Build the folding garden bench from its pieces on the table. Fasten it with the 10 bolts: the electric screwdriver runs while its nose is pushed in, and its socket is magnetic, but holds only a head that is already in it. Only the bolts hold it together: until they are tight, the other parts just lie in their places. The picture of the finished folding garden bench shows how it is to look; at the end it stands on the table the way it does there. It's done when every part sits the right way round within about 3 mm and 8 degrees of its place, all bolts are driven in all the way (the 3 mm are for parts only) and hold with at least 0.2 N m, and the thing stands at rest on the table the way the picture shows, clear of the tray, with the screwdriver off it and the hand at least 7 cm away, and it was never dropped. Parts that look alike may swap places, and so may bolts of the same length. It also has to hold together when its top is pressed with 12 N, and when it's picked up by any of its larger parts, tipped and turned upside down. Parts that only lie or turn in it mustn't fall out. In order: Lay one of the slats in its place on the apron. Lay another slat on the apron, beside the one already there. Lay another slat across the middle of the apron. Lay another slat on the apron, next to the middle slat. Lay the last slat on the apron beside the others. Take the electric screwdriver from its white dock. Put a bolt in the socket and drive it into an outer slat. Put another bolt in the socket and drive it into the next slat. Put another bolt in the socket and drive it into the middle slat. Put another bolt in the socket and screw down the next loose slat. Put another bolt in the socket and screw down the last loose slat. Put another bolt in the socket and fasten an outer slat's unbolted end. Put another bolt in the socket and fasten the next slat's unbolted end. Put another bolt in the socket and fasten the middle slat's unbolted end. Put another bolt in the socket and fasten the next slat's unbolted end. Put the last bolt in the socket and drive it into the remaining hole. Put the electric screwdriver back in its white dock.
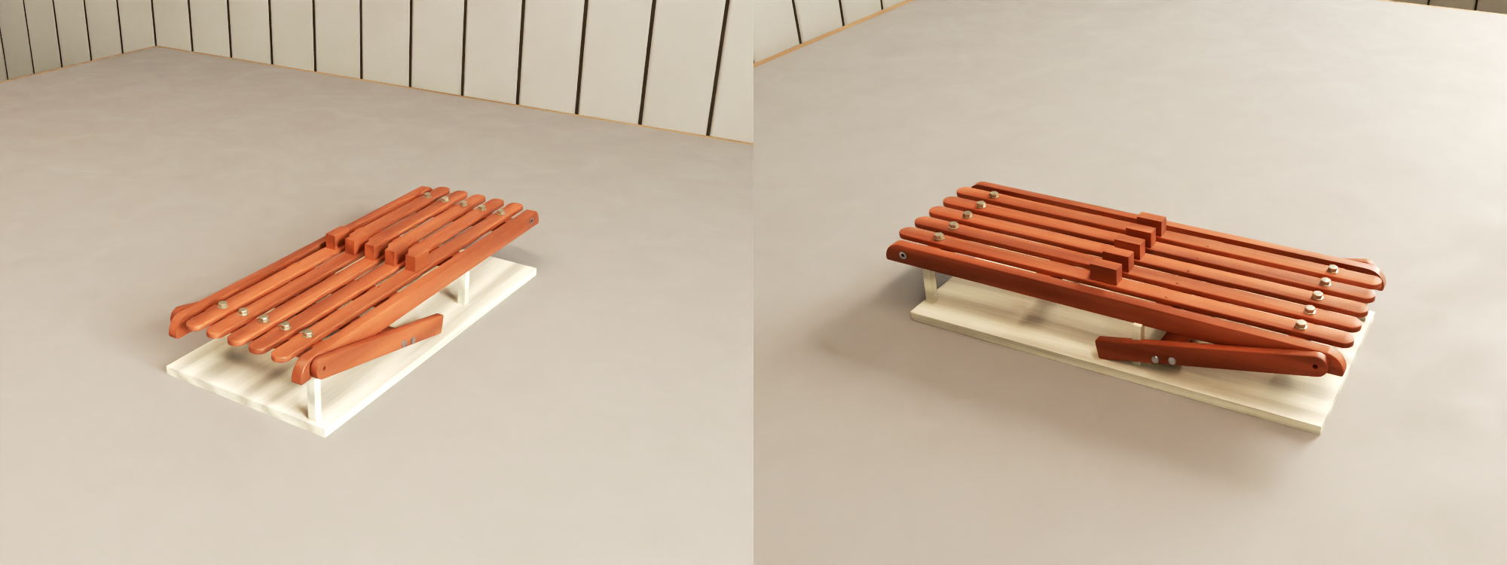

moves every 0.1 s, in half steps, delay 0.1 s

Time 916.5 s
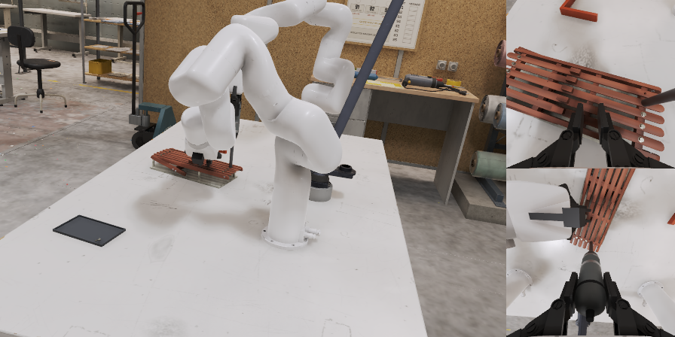C520 R497587617500600499510501599036e574507689 L476632614508570571599502487020e491530500

hold
R500510500
hold
hold
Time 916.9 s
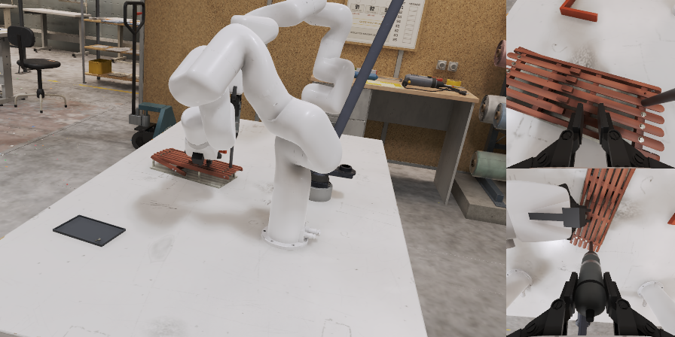C520 R497587617500600499510501599036e574507689 L476632614508570571599502487020e491530500

hold
hold
hold
R500506502
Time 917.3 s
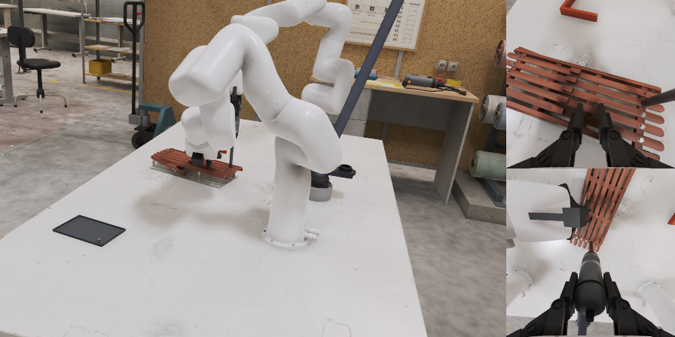C520 R497587617500600499510501599036e574507689 L476632614508570571599502487020e491530500

R500498502
R500492502
hold
R500496500
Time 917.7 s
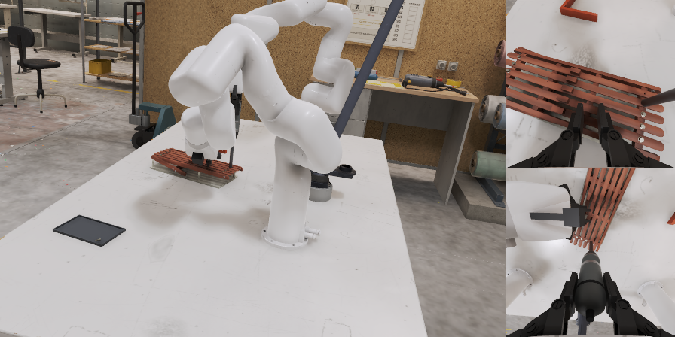C520 R497586617500600498510502599036e575507690 L476632614508570571599502487020e491530500

hold
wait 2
R500498500502500500500
hold
hold
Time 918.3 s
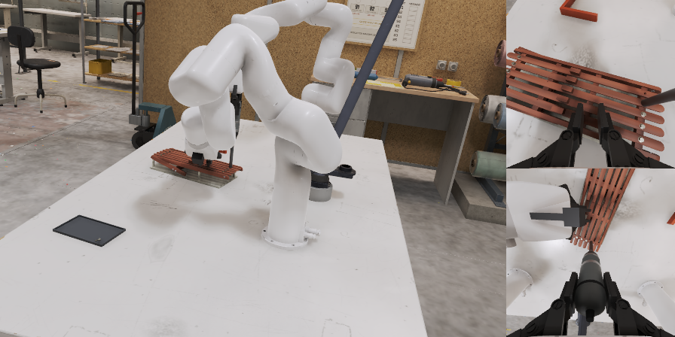C520 R497586617500600498510502599036e575507690 L476632614508570571599502487020e491530500

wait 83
R500496500
R500492500
R500486500
L506508497
L505502495
L505488491497502496500
